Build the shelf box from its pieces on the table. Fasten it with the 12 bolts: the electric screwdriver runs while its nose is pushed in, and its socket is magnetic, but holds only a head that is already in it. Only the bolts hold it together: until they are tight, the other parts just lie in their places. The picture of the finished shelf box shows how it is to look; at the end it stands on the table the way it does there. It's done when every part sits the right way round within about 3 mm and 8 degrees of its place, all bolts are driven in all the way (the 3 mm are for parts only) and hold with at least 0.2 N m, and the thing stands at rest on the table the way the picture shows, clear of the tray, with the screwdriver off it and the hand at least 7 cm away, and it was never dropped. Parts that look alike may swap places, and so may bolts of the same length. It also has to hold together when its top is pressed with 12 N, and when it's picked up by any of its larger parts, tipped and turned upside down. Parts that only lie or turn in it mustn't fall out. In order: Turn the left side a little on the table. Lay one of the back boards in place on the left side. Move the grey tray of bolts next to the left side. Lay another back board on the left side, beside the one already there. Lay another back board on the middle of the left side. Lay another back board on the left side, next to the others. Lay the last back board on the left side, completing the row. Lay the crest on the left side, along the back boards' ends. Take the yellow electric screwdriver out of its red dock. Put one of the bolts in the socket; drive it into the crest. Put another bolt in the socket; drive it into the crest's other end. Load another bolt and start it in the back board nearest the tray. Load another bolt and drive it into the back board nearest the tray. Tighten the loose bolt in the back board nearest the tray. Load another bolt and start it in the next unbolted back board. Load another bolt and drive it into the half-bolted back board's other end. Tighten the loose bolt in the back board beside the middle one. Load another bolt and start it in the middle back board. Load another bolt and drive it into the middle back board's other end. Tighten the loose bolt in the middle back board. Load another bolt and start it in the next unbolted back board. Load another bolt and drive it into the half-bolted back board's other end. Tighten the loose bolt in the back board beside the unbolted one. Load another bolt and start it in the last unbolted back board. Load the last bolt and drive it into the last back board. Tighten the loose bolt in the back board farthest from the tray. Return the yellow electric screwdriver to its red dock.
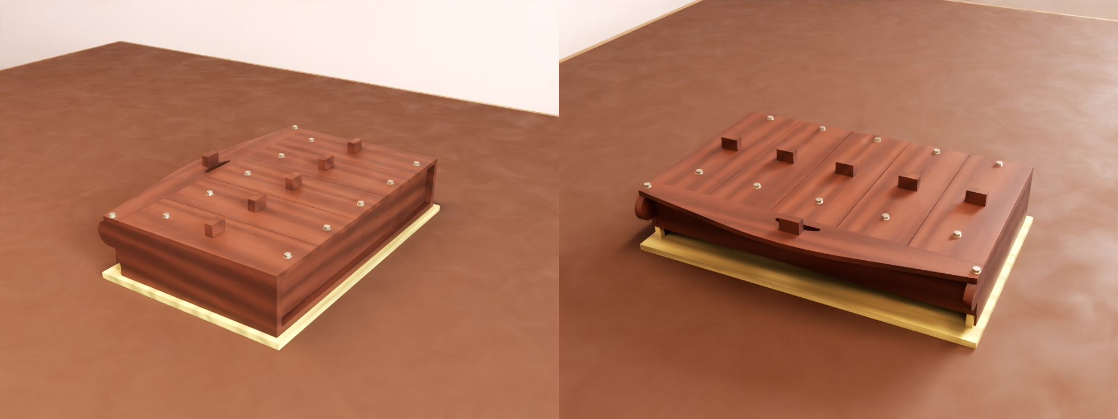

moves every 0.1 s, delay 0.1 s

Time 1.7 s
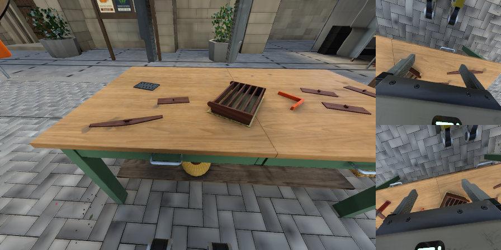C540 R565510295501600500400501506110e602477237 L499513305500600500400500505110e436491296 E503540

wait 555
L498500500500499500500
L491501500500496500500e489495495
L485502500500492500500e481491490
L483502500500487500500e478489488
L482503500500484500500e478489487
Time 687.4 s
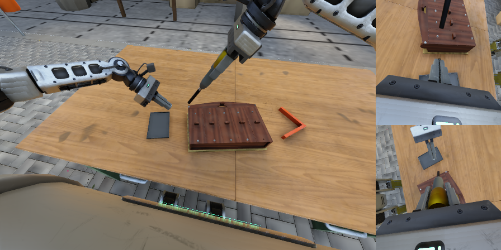C555 R515555335451586510520500598034e596524284 L480596340573567485480500402002e392541298 E511555

R479509499501500506500
R491505500
hold
R500499500
hold
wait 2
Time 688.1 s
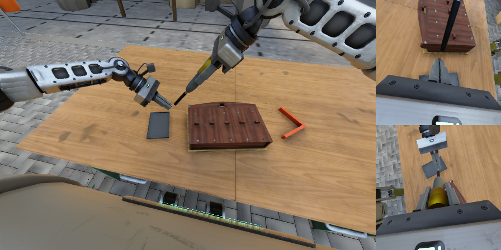C555 R507558334445582511520500598034e593529286 L480596341573567485480500402002e392541298 E511555

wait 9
R498500500
R494502501
R492504502
R492504503
R494503502 L500499500
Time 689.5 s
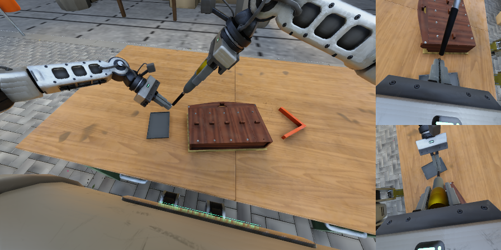C555 R504560335445583511520500598034e592529287 L480596341573567485480500402002e392541298 E511555

R496503501
R498502500
R499501500
hold
R500501501
hold
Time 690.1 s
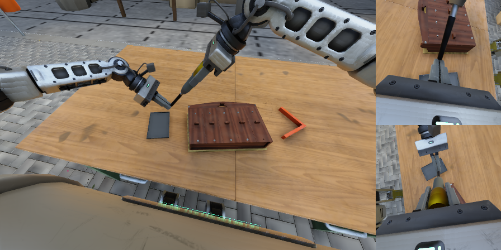C555 R502561335445583511520500598034e590530288 L480596341572567485481500402002e392541298 E511555

R500501500
R500501499
R499501499
R498502499
R497503500
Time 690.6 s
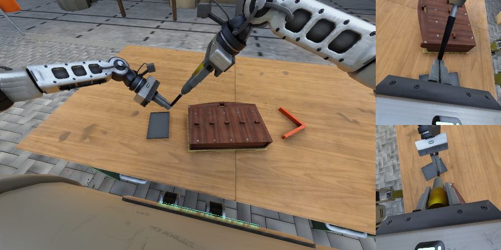C555 R502561335444582511520500598034e590530288 L480596341572568485480500402002e392541298 E511555

R497504501
R496505501
R496505501
hold
hold
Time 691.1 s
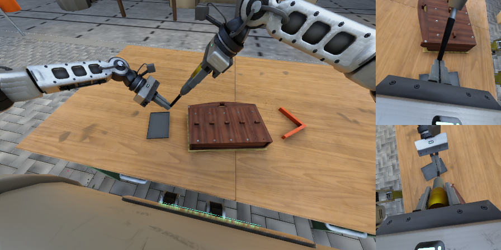C555 R501562336445583511520500598034e589531288 L480597341572568485480499402002e392541298 E511555

hold
R499501500
R501498500
R502497499
hold
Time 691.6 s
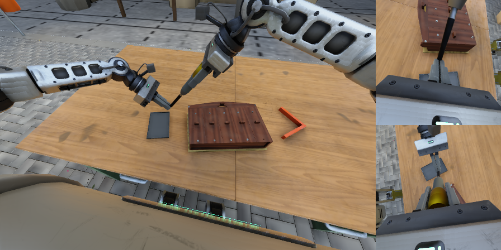C555 R502562336445583511520501598034e590531288 L480597341572568485480499402001e392541298 E511555

R500499500
hold
hold
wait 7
L500500500500500500514
R500499500 L500500500500500500512
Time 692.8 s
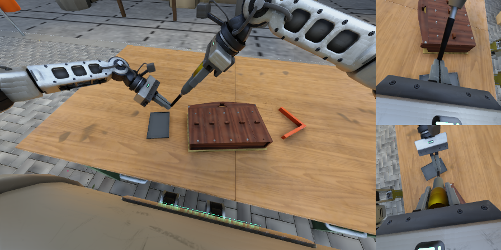C555 R502562335445583511520500598034e590530288 L480596341572567485480500402002e392541298 E511555

hold
hold
hold
R505492499 L494495500500500501500
R512484497 L487488501500500502500
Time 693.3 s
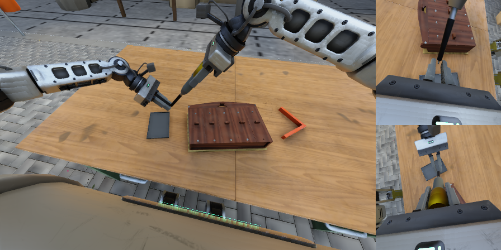C555 R502561335445583511520500598034e590531288 L480596341572567485480499402014e392541298 E511555

R525480491499500495500 L479479498498497508500
R537480486498500490500 L472473492496493517500
R545483482498500488500 L468469487496490522500
R549486479498500487500 L468467482497488523500
R550491478497500487500e523483479 L467468479497488523500
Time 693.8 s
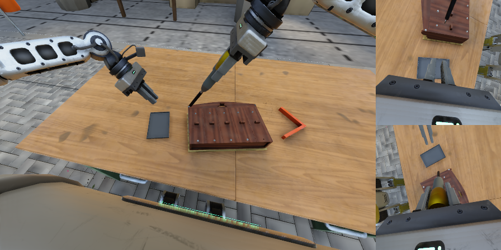C555 R520552329457590509521500598034e598523283 L466583337554583489493492401014e386532293 E511555

R549494478497500487500 L466468477498488523500
R550497478497500487500 L467468477499488522500
R551499477497500487500 L468468477500487522500
R552503477497500487500 L469470478500487521500
R553506478497500487500 L470472479501488519500e497487493
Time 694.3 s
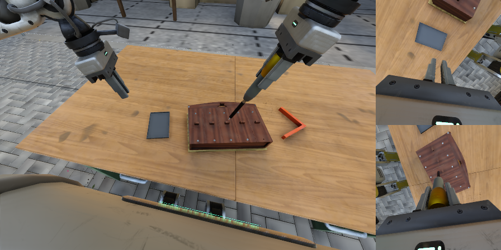C555 R547550317480598504521500598034e609517271 L448565325518598497521493402014e381523285 E511555

R550512479497500488500 L475477483501492514500
R544517480497500488500 L483483487501496509500
R531519486498500491500 L491491493500498505500
R517517492499500495500
R507511497
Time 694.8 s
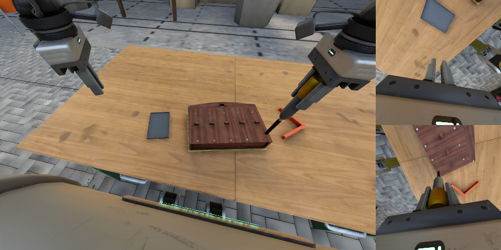C555 R569558307499600501521500598034e618520258 L439556318499600500532501405014e379520282 E511555

R502504499 L500500500
hold
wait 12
R499501500
R497504500
R496506499
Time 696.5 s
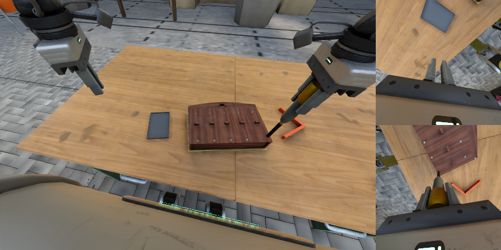C555 R570561306500600500521500598034e619521256 L439556318499600500532500405014e379519282 E511555

R498505499
R500504500
R500503500
R500503500
R500504500
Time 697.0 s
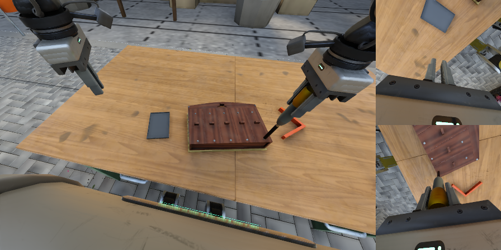C555 R569564306500600500521500598034e619522257 L439556318499600500532500405014e379519282 E511555

R500503500
hold
R500500500500500499500
hold
hold
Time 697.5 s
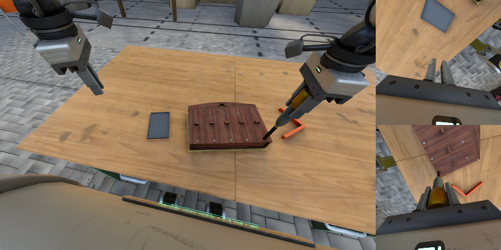C555 R569565306500600500521500598034e619523257 L439556318499600500532500405014e379519282 E511555

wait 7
R500503500
R500506500
R500507500
R501506500
R501506500
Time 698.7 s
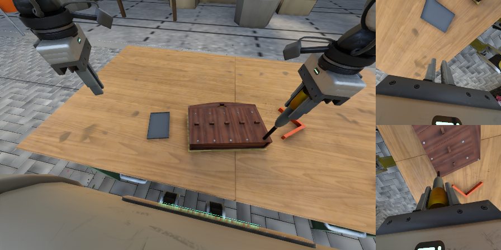C555 R569566306500600500521500598034e619523257 L439556318499600500532500405014e380519282 E511555

hold
hold
hold
R500506500
hold
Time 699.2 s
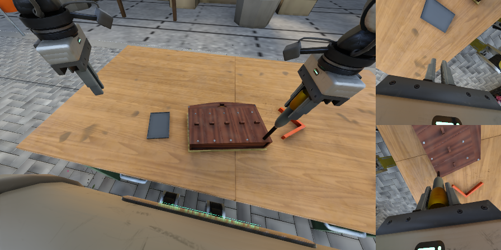C555 R569566306500600500521500598034e620523257 L439556318499600500532500405014e380520282 E511555

hold
hold
R501506500
hold
hold
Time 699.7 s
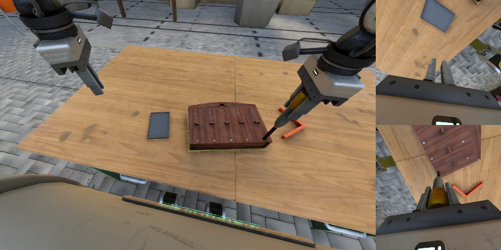C555 R569566306500600500521500598034e619523257 L439556318499600500532500405014e380520282 E511555

hold
hold
hold
R500506500
hold
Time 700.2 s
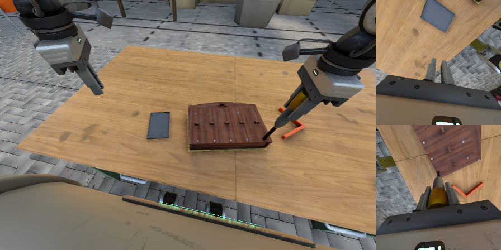C555 R569566306500600500521500598034e620524257 L439556318499600500532500405014e380519282 E511555

hold
hold
hold
hold
hold
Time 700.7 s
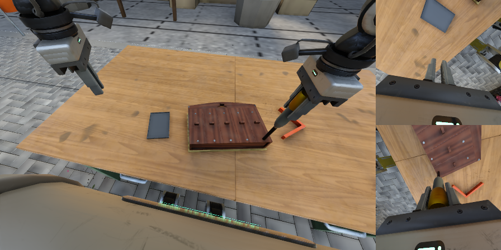C555 R569567306501600500521500598034e619524257 L439556318499600500532500405014e380519282 E511555

hold
R501505500
hold
Re497535506
hold
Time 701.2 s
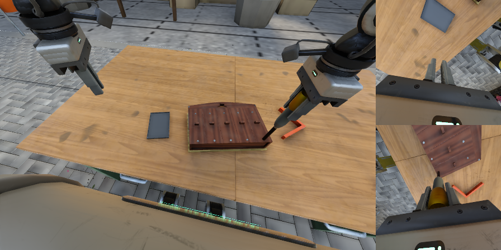C555 R569567306500600500521500598034e620524257 L439556318499600500532500405014e380519282 E511555

R501506500
hold
R500504500
R500504500
R501505500
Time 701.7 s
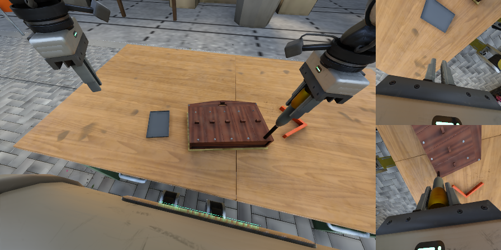C555 R569564306501600500520500598034e619530259 L439554318499600500532500405014e380519283 E511555

hold
hold
hold
hold
hold
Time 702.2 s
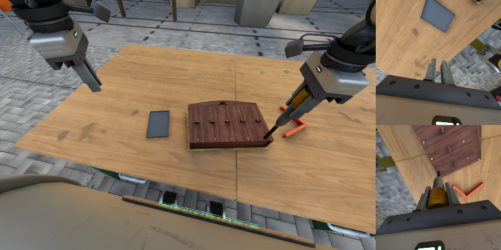C555 R569565306500600500521500598034e619530259 L439554318499600500532500405014e380519283 E511555

hold
hold
hold
hold
hold
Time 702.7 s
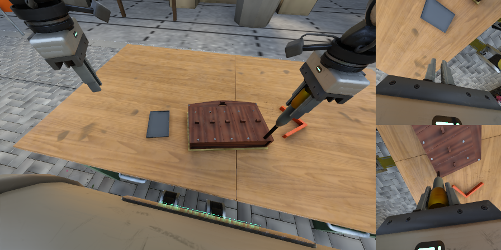C555 R569564306500600500521500598034e619530259 L439554318499600500532500405014e380519283 E511555

R500506500
R500505500499499500500
R500501500499496500500
R500497499500495500500e501494499
R500492498500497500500
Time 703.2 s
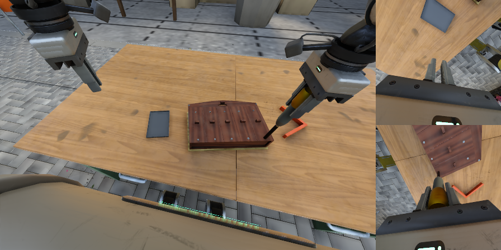C555 R569564306500600500518500598034e619529259 L439554318499600500532500405014e380519283 E511555

R500490498e500490500
R500490499
hold
hold
hold
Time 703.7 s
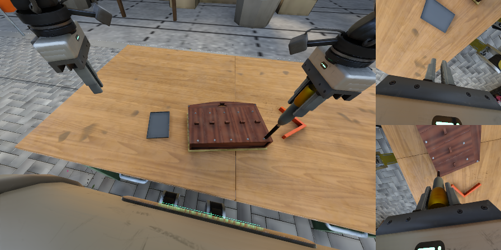C555 R569562306500600500516500599034e619527258 L439555318499600500532500405014e380519283 E511555

hold
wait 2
R500492504e498493503
R500484509e496484506
R500482522500501500500e492478512
R500486535e486481520
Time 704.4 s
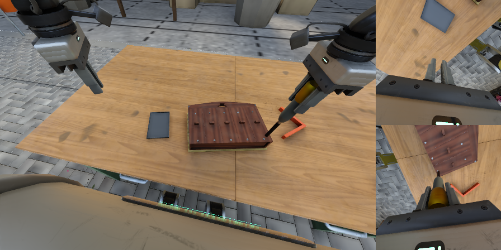C555 R569560308500600500516500599034e618525259 L439556318499600500532500405014e379519282 E511555

R500490545500502500500e481481525
R500494548
R501499546501502499500
R500506541501502499500
R499510530
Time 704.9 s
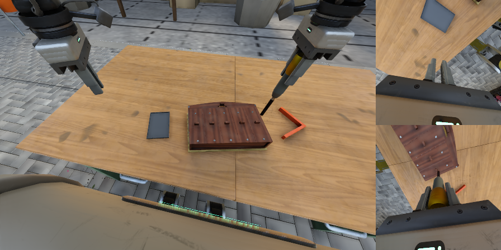C555 R569556330501600499519501598034e608517273 L439556318499600500532500405014e380519282 E511555

R499512518501501500500
R500508507
hold
hold
hold
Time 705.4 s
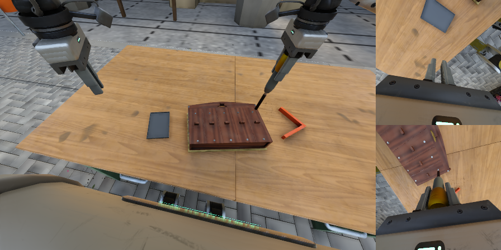C555 R569560339501600500521500598034e603519278 L439556318499600500532500405014e379519282 E511555

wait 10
R499500500
R498502501
R496505501
R496506501
R497506501
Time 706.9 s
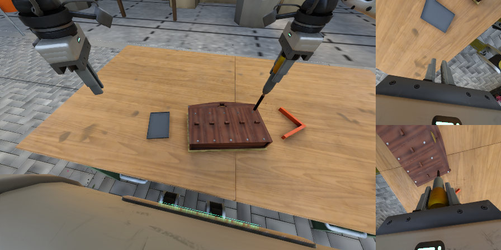C555 R568562340501600500521500598034e603520278 L439556318499600500532500405014e379519282 E511555

R499505500
R500504500
R500503501
R500502501
hold
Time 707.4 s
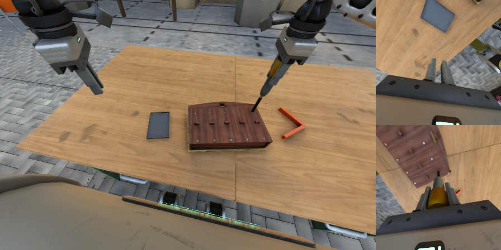C555 R568564340501600500521500598034e603521278 L439556318499600500532500405014e379519282 E511555

R499501500
R499501499
R499501498
hold
R501502499
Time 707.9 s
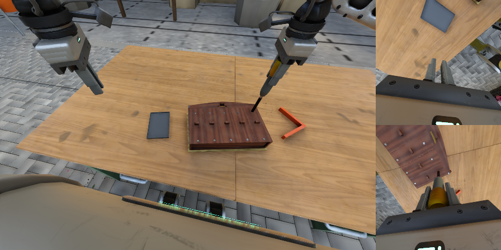C555 R568564340501600501521499598034e603521278 L439556318499600500532500405014e380519282 E511555

R502502500
hold
R501502500
R500503500
R500504500
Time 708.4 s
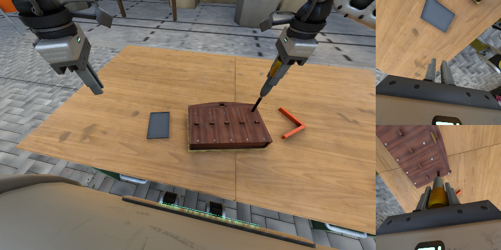C555 R568564340500600500521500598034e603521278 L439556318499600500532500405014e380519282 E511555

R500505500
R501505500
R500505500
R500506501
R500506500
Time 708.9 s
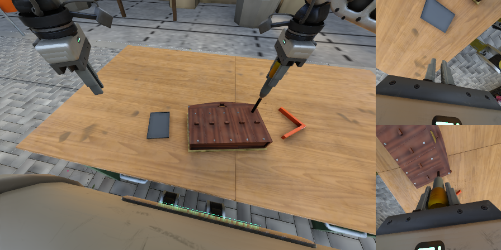C555 R568566340501600500521500598034e603521278 L439556318499600500532500405014e380519282 E511555

hold
R500506501
hold
hold
hold
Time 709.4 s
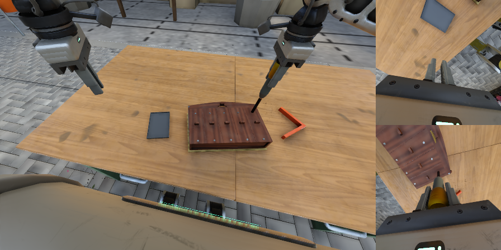C555 R568566340501600500521500598034e603522279 L439556318499600500532500405014e380519283 E511555

hold
hold
hold
hold
hold
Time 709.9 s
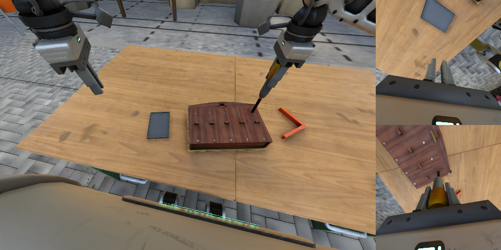C555 R568566340501600500521500598034e603522279 L439556318499600500532500405014e380519283 E511555

hold
hold
hold
hold
hold
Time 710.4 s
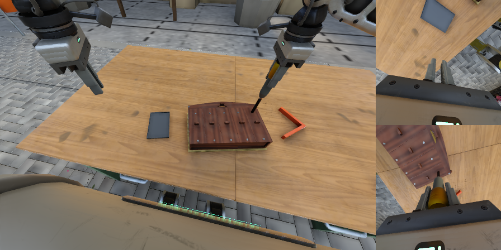C555 R568566340501600500521500598034e603522279 L439556318499600500532500405014e380519283 E511555

hold
hold
hold
R500505500
hold
